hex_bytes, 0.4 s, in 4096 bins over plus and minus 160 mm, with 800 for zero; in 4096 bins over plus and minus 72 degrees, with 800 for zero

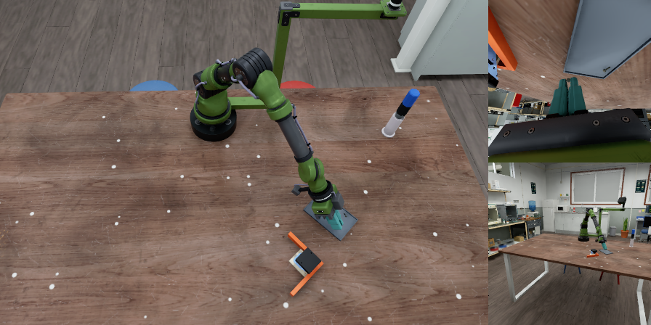R 300 957 356, 47 79 -40, 42 20 89, 6. Camera 1013, 2 86 51, 100 -2 0

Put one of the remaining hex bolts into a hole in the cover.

82C6127517A69E2535F04
